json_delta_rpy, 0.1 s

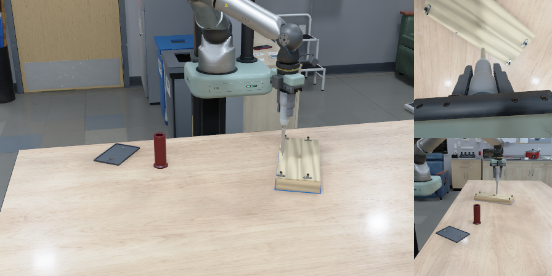R 589 97 212, -1 0 -100, 96 29 0, 35. Base. Camera 2040 -420 771, -90 17 -39, 19 98 0

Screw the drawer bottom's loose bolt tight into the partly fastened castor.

{"arm": {"position": {"x": -3.4, "y": 1.3, "z": 2.3}, "rotation": {"roll": -0.2, "pitch": 0.2, "yaw": -3.5}, "grip": 0.23}}
